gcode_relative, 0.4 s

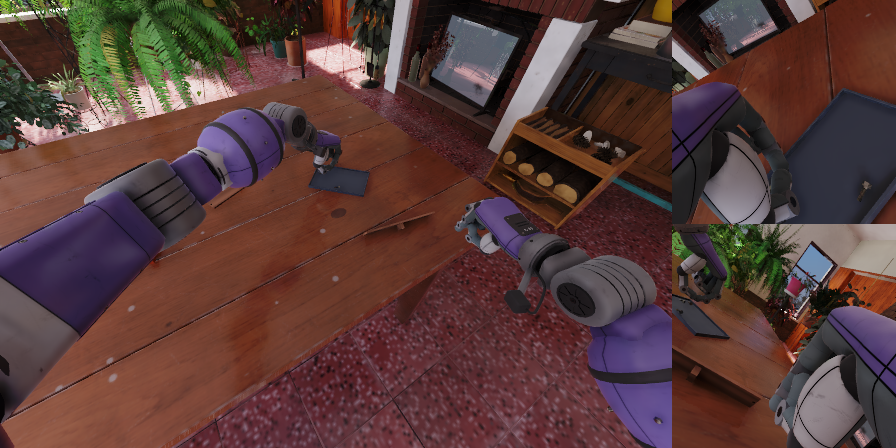R 551 -148 77, 48 27 -84, 73 42 54, 0, tips 21 44 81, 17 48 125, 7 44 75, -10 40 66. L 736 161 20, 8 -3 -100, -92 39 -9, 0, tips 18 -40 105, 19 -53 107, 7 -45 63, -10 -43 56. Base. Head 13 50. Camera 181 17 475, 63 14 -77, 22 -97 0

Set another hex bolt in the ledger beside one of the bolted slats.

T2 G91 G1 X-5.3 Y-6.5 Z15.5 A0.4 B0.1 C-1.0 S0.0
T2 M100 (index) 0.4 1.9 -0.2
